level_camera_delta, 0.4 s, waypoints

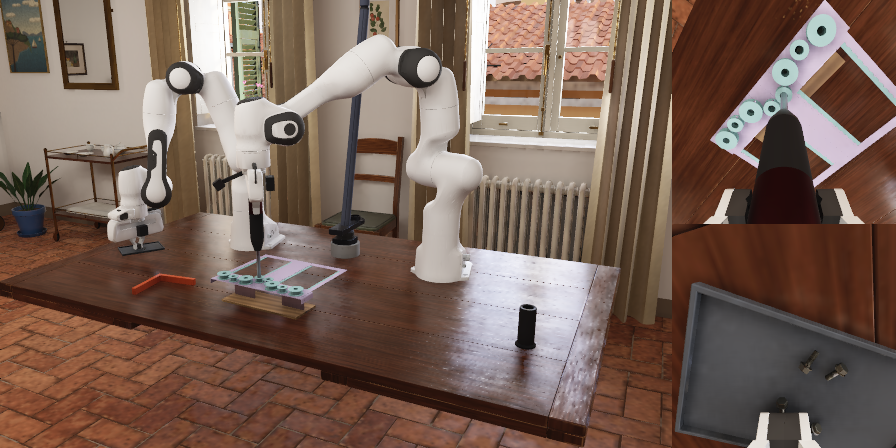R -718 649 2086, 0 100 0, 67 0 74, 0. L -220 389 1582, 0 100 -1, -17 1 98, 37. Camera 669, 0 27 96, 100 1 0

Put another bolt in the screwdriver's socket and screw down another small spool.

R495500504 L500499500500500500490
